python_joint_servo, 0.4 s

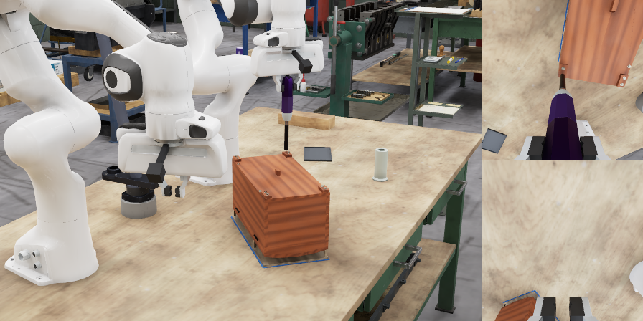R joints 4 -26 -18 149 -9 56 66, 440 -460 299, 0 0 -100, -96 -29 0, 11. L joints 28 -37 1 149 1 67 -189, 369 187 362, 1 -2 -100, -60 -80 1, 29. Camera 1131 -1455 757, -46 83 -32, 88 48 -1
right.servo_j([0.067, -0.458, -0.315, 2.604, -0.164, 0.983, 1.146])
right.gripper.move(0.011)
left.servo_j([0.492, -0.649, 0.012, 2.606, 0.020, 1.161, -3.292])
left.gripper.move(0.029)

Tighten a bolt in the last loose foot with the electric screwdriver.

left.servo_j([0.493, -0.647, 0.017, 2.608, 0.018, 1.158, -3.285])
left.gripper.move(0.018)
